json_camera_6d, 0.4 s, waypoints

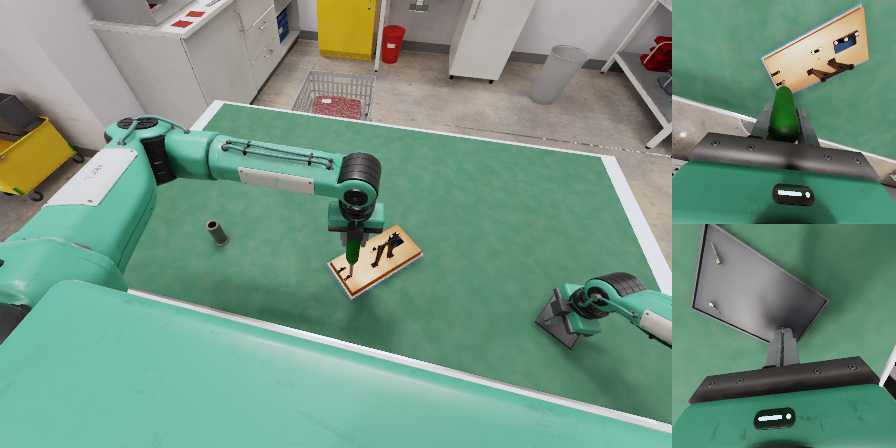R 575 260 742, 0 58 82, -14 81 -57, 2. L 41 40 645, 1 55 83, 100 4 -4, 33. Base. Camera 773, 0 -57 -82
{"right": {"position": [0.575, 0.260, 0.742], "rotation": [0.990, 0.117, -0.083, -0.143, 0.809, -0.570], "gripper": 0.002}, "left": {"position": [0.041, 0.040, 0.645], "rotation": [0.060, -0.833, 0.551, 0.998, 0.044, -0.042], "gripper": 0.033}, "base": [0.000, 0.000, 0.000]}

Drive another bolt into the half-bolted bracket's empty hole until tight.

{"right": {"position": [0.575, 0.260, 0.742], "rotation": [0.990, 0.116, -0.083, -0.143, 0.810, -0.569], "gripper": 0.000}, "left": {"position": [0.041, 0.040, 0.646], "rotation": [0.060, -0.833, 0.550, 0.998, 0.044, -0.042], "gripper": 0.023}, "base": [0.000, 0.000, 0.000]}
